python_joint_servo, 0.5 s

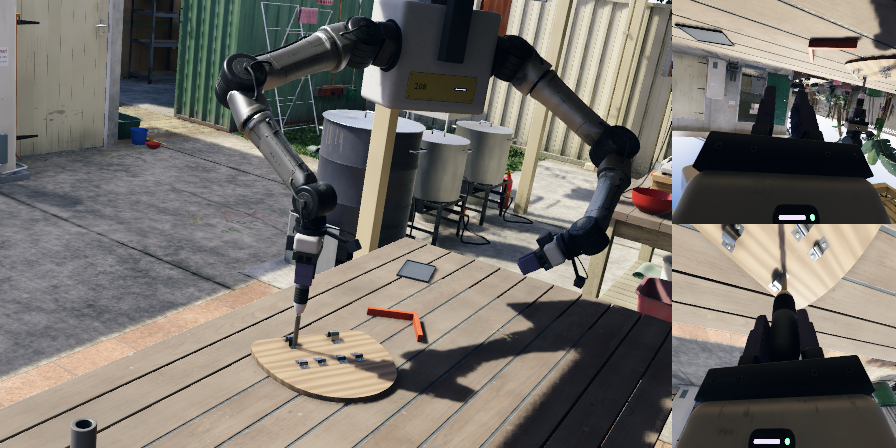R joints 52 69 -92 95 71 -54 -27, 399 -457 189, -1 0 -100, 86 -51 -1, 31. L joints 54 37 -95 81 118 -68 -110, 392 141 194, -56 -52 -65, 68 -73 0, 22. Torso joints 568. Base. Camera 1803 -1072 801, -86 41 -30, 39 91 13
right.servo_j([0.900, 1.197, -1.610, 1.650, 1.232, -0.948, -0.469])
right.gripper.move(0.031)
left.servo_j([0.949, 0.642, -1.661, 1.408, 2.063, -1.180, -1.923])
left.gripper.move(0.022)
torso.move(0.568)
base.move(0.000, 0.000, 0.000)

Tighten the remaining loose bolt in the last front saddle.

right.servo_j([0.892, 1.190, -1.613, 1.645, 1.216, -0.937, -0.457])
right.gripper.move(0.000)
left.servo_j([0.950, 0.644, -1.662, 1.411, 2.063, -1.180, -1.922])
